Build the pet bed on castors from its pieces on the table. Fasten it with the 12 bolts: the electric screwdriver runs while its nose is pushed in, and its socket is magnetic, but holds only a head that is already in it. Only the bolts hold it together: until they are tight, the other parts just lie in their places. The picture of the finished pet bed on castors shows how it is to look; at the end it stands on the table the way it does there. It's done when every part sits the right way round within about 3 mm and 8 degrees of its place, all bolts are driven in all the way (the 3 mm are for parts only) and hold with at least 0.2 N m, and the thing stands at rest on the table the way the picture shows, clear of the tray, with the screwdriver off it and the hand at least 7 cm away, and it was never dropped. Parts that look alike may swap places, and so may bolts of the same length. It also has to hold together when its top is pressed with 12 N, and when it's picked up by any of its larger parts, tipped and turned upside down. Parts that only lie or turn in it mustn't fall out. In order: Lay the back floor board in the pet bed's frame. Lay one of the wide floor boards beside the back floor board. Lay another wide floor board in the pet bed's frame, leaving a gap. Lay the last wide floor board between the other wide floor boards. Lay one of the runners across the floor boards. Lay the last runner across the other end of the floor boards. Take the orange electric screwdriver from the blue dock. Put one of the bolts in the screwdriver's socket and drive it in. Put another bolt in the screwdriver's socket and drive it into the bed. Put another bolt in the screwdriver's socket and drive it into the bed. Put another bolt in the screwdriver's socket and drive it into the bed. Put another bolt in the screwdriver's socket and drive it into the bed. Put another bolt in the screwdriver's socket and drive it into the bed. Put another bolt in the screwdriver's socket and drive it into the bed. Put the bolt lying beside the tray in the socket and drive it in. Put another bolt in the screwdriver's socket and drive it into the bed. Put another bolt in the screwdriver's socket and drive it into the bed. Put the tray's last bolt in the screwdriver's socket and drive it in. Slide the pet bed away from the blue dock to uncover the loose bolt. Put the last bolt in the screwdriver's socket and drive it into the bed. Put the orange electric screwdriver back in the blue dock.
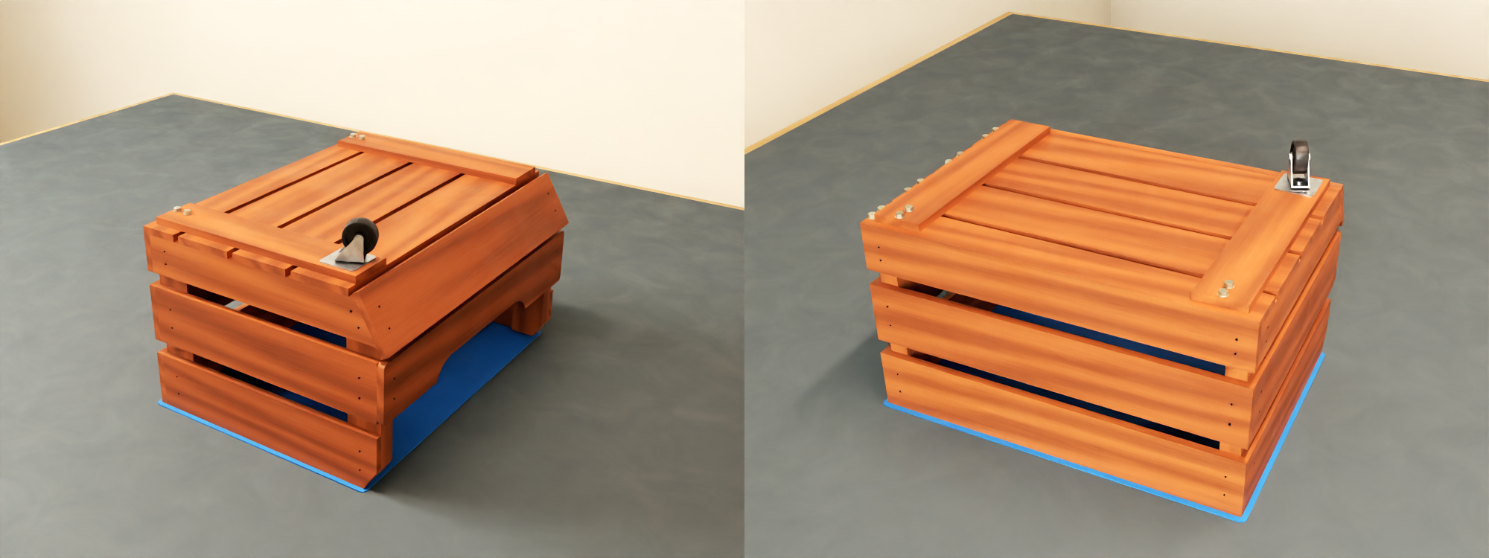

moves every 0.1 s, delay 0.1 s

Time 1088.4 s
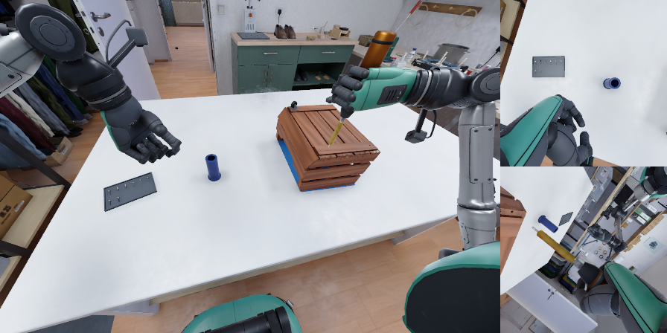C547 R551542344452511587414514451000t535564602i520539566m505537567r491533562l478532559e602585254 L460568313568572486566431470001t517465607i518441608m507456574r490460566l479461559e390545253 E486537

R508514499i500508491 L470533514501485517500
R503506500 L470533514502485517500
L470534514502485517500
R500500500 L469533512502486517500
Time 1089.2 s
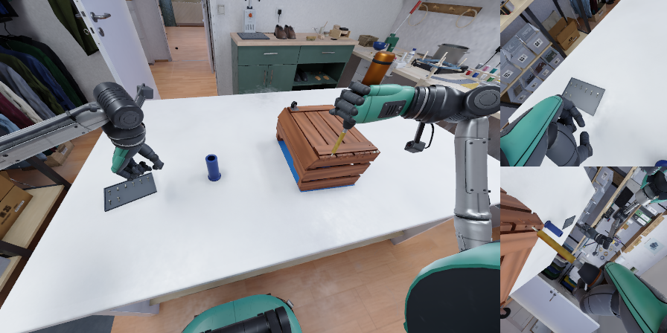C547 R553546344452512587414514451000t534564602i520539567m505537567r491534562l478532559e601587252 L431595323527596511596474498001t517465607i518441608m507456574r490460566l479461559e390548252 E486537

L460528501505494518500
R500499500500500500500 L460527502505494518500
L461527502505494518500
L465527502504495516500
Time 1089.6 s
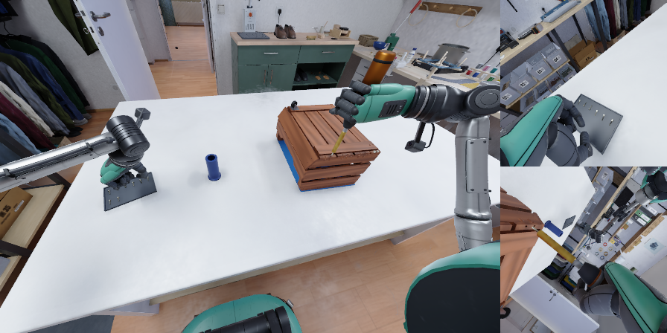C547 R553546344452512587414514451000t534564602i520539567m505537567r491534562l478532559e601587252 L414607325500598518600499505001t517465607i518441608m507456574r490460566l479461559e389550250 E486537

Rr498510493l500507489 L472524502503496513500
Ri501507490 L482520501502497509500
Rm500510492 L492513500
R500499499 L498507499
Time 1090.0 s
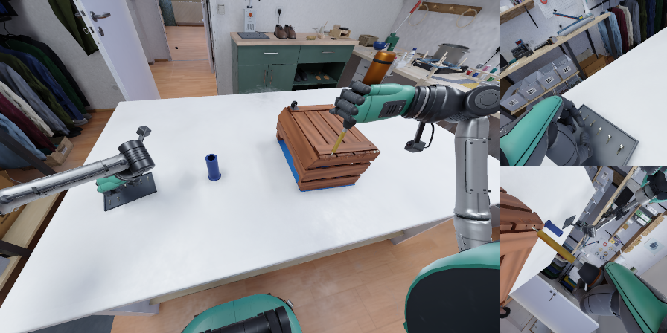C547 R553546344452512587414514451000t534564602i520539566m505537567r490534562l478532559e601587252 L405615325486597521599512510001t517465607i518441608m507456574r490460566l479461559e390553250 E486537

Le500498501
hold
L500499500
Rr499510492
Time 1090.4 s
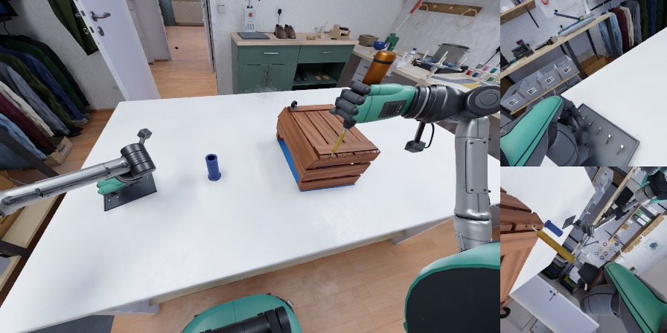C547 R553546344452512587414514451000t534564602i520539566m506537566r490534562l478532559e601587252 L405616325486597521599512510001t517465607i518441608m507456574r490460566l479461559e390552250 E486537

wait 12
Rr499510493
hold
hold
hold
hold
hold
Rr499510492
hold
hold
hold
Rm499510493
hold
Ri500508491l500507490
hold
hold
R500500500
R501500501m500510493
R501501502
